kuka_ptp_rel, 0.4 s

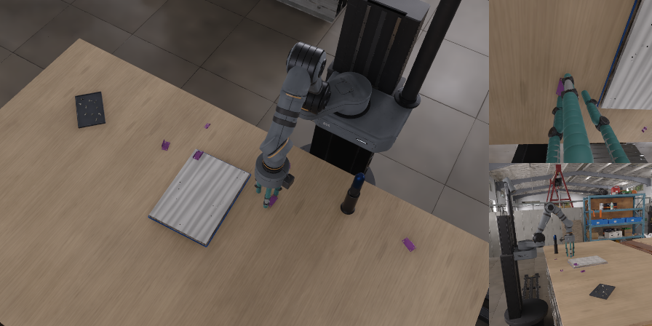R joints 35 -41 18 125 -15 44 -56, 476 -72 25, -1 -4 -100, 81 -58 2, 50. Torso joints 606. Base. Camera 1207 264 1475, -46 -27 -84, -52 85 2

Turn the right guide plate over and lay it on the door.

PTP_REL {A1 -8.45, A2 -5.86, A3 3.91, A4 -3.20, A5 -24.55, A6 13.86, A7 25.22}
GRIP(47.7)
